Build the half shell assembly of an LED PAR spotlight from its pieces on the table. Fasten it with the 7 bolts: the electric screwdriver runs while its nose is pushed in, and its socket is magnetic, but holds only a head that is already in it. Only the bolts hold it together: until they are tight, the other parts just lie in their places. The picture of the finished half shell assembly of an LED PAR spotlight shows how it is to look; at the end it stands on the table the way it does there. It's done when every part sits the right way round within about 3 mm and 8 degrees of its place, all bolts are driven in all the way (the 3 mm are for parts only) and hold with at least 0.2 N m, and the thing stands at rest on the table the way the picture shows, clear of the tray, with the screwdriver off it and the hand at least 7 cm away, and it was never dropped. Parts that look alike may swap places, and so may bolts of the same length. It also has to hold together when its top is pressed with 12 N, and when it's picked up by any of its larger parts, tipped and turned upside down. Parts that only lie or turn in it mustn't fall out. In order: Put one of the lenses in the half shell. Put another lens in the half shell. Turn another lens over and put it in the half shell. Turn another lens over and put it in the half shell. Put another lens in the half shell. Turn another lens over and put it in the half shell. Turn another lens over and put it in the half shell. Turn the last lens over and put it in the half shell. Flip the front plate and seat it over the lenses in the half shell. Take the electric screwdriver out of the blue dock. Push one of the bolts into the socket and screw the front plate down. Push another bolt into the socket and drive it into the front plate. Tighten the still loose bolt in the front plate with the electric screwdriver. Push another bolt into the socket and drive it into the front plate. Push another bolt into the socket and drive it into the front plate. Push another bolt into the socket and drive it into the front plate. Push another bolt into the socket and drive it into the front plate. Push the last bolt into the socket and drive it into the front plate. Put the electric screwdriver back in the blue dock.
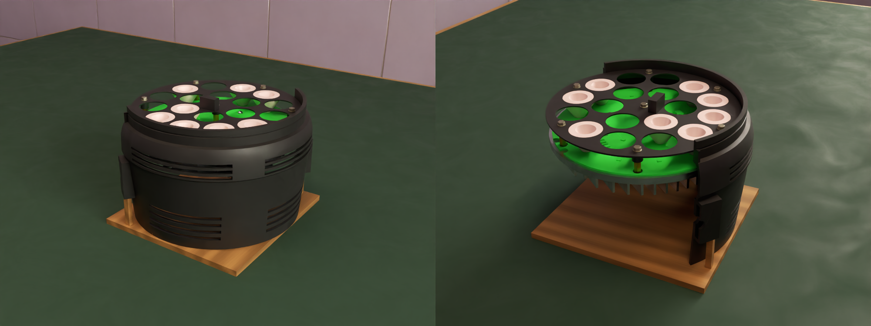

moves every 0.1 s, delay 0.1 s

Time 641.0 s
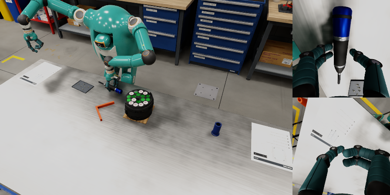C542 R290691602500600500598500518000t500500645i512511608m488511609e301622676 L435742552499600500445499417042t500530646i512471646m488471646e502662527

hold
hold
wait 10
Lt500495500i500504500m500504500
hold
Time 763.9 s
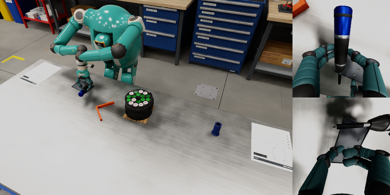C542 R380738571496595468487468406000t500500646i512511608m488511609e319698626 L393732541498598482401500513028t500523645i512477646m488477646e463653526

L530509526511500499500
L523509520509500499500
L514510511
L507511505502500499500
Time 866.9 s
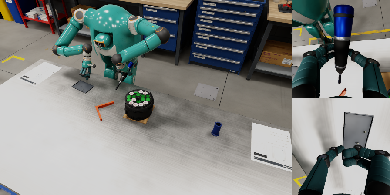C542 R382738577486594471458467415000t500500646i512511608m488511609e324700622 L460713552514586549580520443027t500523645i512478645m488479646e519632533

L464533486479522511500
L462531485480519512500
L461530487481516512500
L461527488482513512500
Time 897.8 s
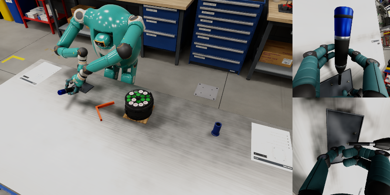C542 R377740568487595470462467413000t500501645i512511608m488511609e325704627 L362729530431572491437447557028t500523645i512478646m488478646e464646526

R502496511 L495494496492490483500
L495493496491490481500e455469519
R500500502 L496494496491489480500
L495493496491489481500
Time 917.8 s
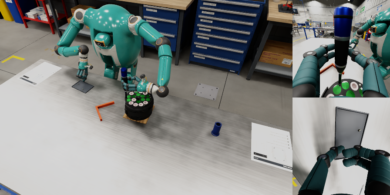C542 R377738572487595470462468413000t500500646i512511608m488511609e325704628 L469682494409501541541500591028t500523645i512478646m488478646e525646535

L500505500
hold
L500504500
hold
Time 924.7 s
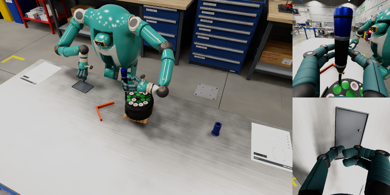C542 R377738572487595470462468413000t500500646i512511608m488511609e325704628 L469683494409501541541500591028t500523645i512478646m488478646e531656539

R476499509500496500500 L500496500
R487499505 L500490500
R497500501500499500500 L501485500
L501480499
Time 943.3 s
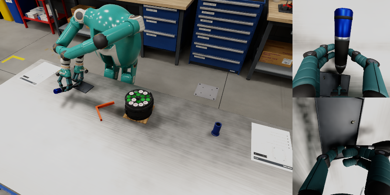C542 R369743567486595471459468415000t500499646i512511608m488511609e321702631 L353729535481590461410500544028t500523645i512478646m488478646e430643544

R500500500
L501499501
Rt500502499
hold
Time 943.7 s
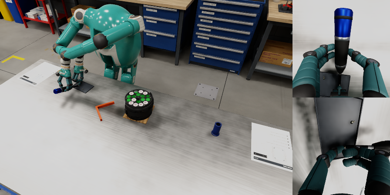C542 R369743567486595471459468415000t500499646i512511608m488511609e321702631 L353729535481590461410500544028t500523645i512478646m488478646e430643544

L500499501
hold
R500500500
hold
Rt500502499
hold
Rt500503499
Re519523514
hold
L501500501502501504500
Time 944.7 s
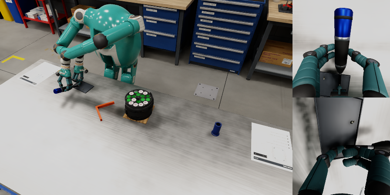C542 R369743567487595471459468415000t500500646i512511608m488511609e326708635 L353729535481590462410500544028t500523645i512478646m488478646e430643544

L501499499504504509500
L502500498505507511500
L503499499506507512500
L503499500507507513500
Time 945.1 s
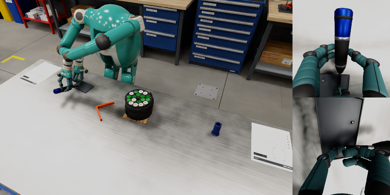C542 R369743567486595471459468415000t500500646i512511608m488511609e326708635 L353729535470590467413489549028t500523645i512478646m488478646e436643539

Rt500503498 L502500499506507513500
R500500500 L502501499506507512500
L502500499506507512500
L502500499506508513500
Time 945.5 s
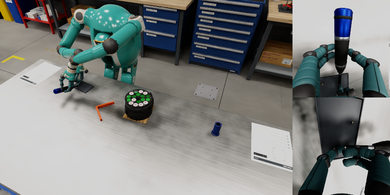C542 R369743567486595471459468415000t500500646i512511608m488511609e326708635 L353729534449584481424467556028t500523645i512478646m488478646e450648531

L502501499506508513500
R500500500t500502499 L502501499506507512500
Rt500499501 L501500498506507512500e519510494
Rt500498501 L501499499505505510500
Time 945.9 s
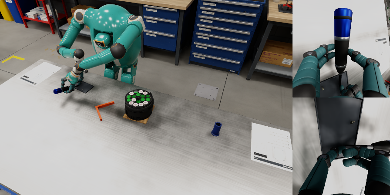C542 R369743567486595471459467415000t500503644i512511608m488511609e326708635 L354730535433574495438449560028t500523645i512478646m488478646e460653528

hold
Rt500497501
Rt500497501
Rt500498501
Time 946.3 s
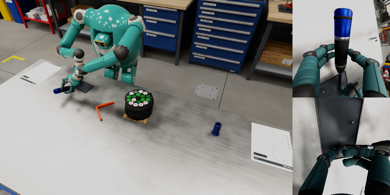C542 R369743567486595471459467415000t500500645i512511608m488511609e326708635 L354730534428570499444443560028t500523645i512478646m488478646e462654527

R500501499
hold
R500500500t500501500
hold
R499500500
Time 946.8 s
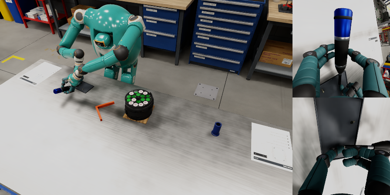C542 R369743567486595471459468415000t500500646i512511608m488511609e326708635 L354730534428570499444443560028t500523645i512478646m488478646e462654527

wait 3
R500499500
R501498501
R502495503 L500498499
R503492507 L499497498
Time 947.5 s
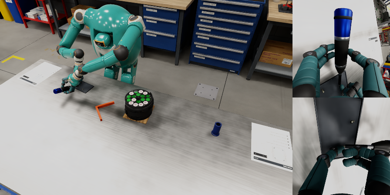C542 R369742567486595471459468415000t500500646i512511608m488511609e326708635 L354730534428570499444443560028t500523645i512478646m488478646e462654527

R504491511 L498495496498499498500
R503493514 L498495496497497493500
R503494514 L496494496495494488500e477479506
R502496512 L495493496492491484500
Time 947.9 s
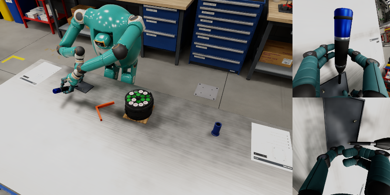C542 R370739571486595471459467415000t500500646i512511608m488511609e326708636 L353728533431573496440447560028t500523645i512478646m488478646e459651527

R501498507 L495493497491489482500
L495494496490489481500
L495494496490489481500
L495493496491489482500e460487527
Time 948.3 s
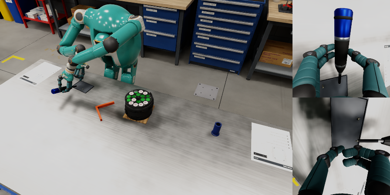C542 R370738574486595471459467415000t500500646i512511608m488511609e325708637 L351726530457587475419476554028t500523645i512478646m488478646e440641536

L496494497492491484500
R501500501 L497495498494494488500
L499497499496496493500
hold
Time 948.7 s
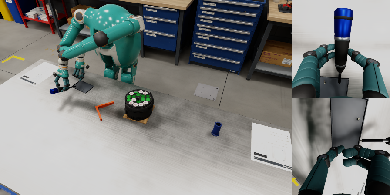C542 R371738575486595471459468415000t500500646i512511608m488511609e326708637 L350725529480590462411499545028t500523645i512478646m488478646e429639545

hold
hold
L500499501
hold
hold
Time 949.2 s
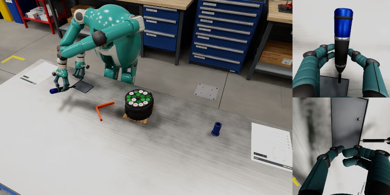C542 R371738574486595471459468415000t500500646i512511608m488511609e326708637 L350724529481590461410500544028t500523645i512478646m488478646e429639545

hold
hold
hold
hold
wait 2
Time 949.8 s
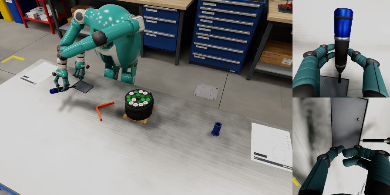C542 R371738574486595471459468415000t500500646i512511608m488511609e326708637 L350724529481590461410500544028t500523645i512478646m488478646e429639545

hold
hold
hold
hold
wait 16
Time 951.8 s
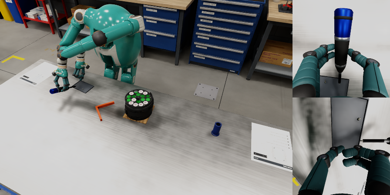C542 R371738574486595471459468415000t500500646i512511608m488511609e326708637 L350724529481590461410500544028t500523645i512478646m488478646e429639545

hold
hold
hold
hold
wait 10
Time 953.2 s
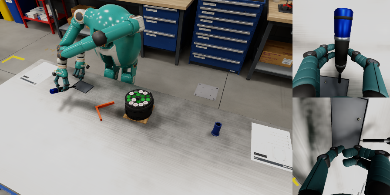C542 R371738574486595471459468415000t500500646i512511608m488511609e326708637 L350724529481590461410500544028t500523645i512478646m488478646e429639545

hold
hold
hold
hold
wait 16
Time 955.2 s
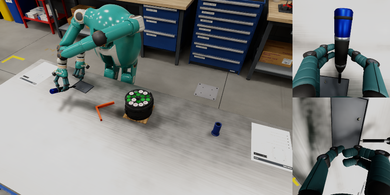C542 R371738574486595471459468415000t500500646i512511608m488511609e326708637 L350724529481590461410500544028t500523645i512478646m488478646e429639545

hold
hold
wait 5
L501498500
L502496500501500499500
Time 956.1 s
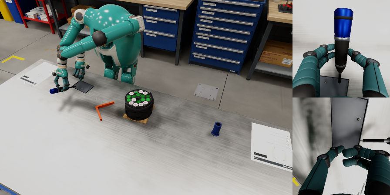C542 R371738574486595471459468415000t500500646i512511608m488511609e326708637 L350724529481590461410500544028t500523645i512478646m488478646e429639545

L507494500502500499500
L515495500504500498500
L526499501506500497500
R500500500 L536504502509500496500
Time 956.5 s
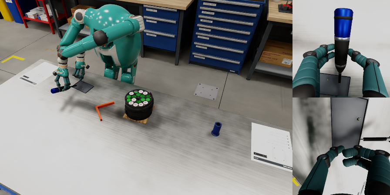C542 R371738574486595471459468415000t500500646i512511608m488511609e326708637 L353723529483592464410500544028t500523645i512478646m488478646e431638543

L543509502511500495500
L546511502512500494500
L547512502512500493500
L548512503512500493500
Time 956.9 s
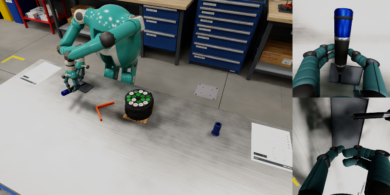C542 R371738574486595471459468415000t500500646i512511608m488511609e326708638 L373727530490597480410500544028t500523645i512478646m488478646e448637532

L547513503512500494500
L544512502511500495500e530504488
L538512502509500495500
L528513502507500496500
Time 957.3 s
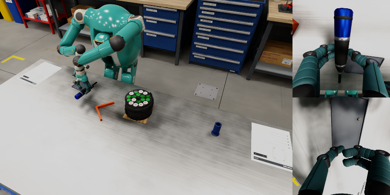C542 R371738574486595471459468415000t500500646i512511608m488511609e326708638 L393733532498600496410500544028t500523645i512478646m488478646e461639527

L518513501505500497500
L509512500
L503509500
L500506500
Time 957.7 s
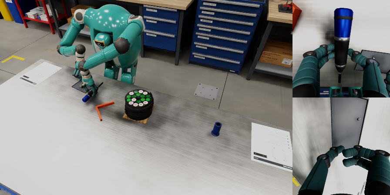C542 R371738574486595471459468415000t500500646i512511608m488511609e326708637 L400739532501600502410500544028t500523645i512478646m488478646e464643526

L499502500
hold
L500499500
hold
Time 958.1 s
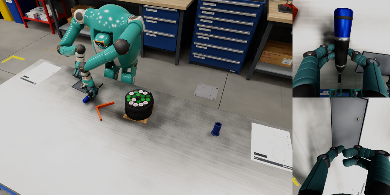C542 R371738574486595471459468415000t500500646i512511608m488511609e326708637 L400740532501600502410500544028t500523645i512478646m488478646e463644526

hold
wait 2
L500499500
L500500500
L500501500
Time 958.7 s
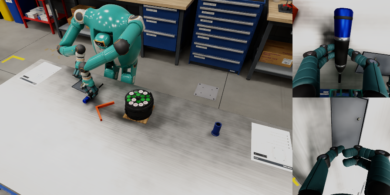C542 R371738574486595471459468415000t500500646i512511608m488511609e326708637 L400741532501600502410500544028t500523645i512478646m488478646e463644526

L500501500
L500501500
L500501500
L501501500
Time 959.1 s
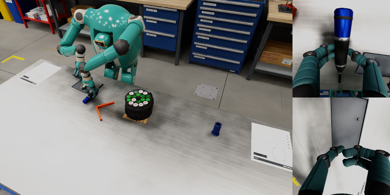C542 R371738574486595471459468415000t500500646i512511608m488511609e326708637 L400742532501600502410500544028t500523645i512478646m488478646e463644526

L501502500t500475490
L500499500
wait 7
L500500500t500481493i500515495m500515495
Lt500493498i500505499m500505499
Lt500501500i500499500m500499500
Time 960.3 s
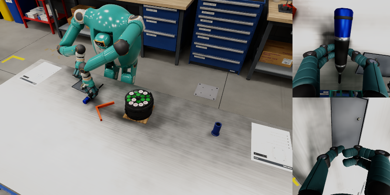C542 R371738574486595471459468415000t500500646i512511608m488511609e326708637 L400742532501600502410500544029t500524645i512478646m488478646e463645526

Lt500502500i500498500m500498500
Lt500503500i500497500m500497500
Lt500504500i500496500m500496500
Lt500504500i500496500m500496500
hold
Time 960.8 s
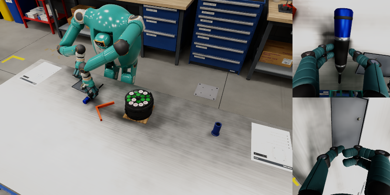C542 R371738574486595471459468415000t500500646i512511608m488511609e326708638 L400742532501600502410500544039t500529646i512473647m488473647e463645526

Lt500501500
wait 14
L501501501499500501500
L501501503498500502500
hold
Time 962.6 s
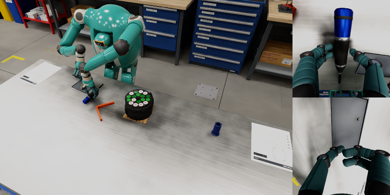C542 R371738574486595471459468415000t500500646i512511608m488511609e326708637 L400742532501600501410500544041t500530646i512471647m488471647e464644526

hold
hold
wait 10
Lt500495500i500505500m500505500
hold
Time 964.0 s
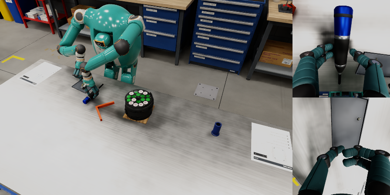C542 R371738574486595471459468415000t500500646i512511608m488511609e326708637 L400742533500600501410499544039t500529646i512472647m488472647e464644526

Lt500495500i500505500m500505500
Lt500495500i500505500m500505500
Lt500499500i500501500m500501500
Lt500490497i500508498m500508498
Lt500481492i500515495m500515495
